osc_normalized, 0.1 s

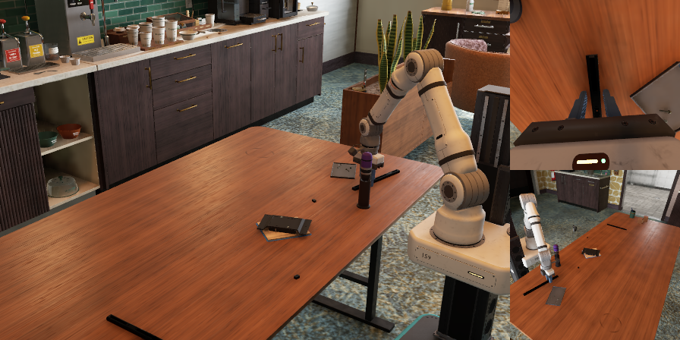R -132 -446 14, 0 0 -100, -13 -99 0, 30. Base. Camera 1685 611 930, -69 -62 -39, -67 74 0

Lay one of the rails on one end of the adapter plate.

[0.000, 0.000, 0.000, 0.000, 0.000, 0.000, 1.00, 0.000, 0.000, 0.000]
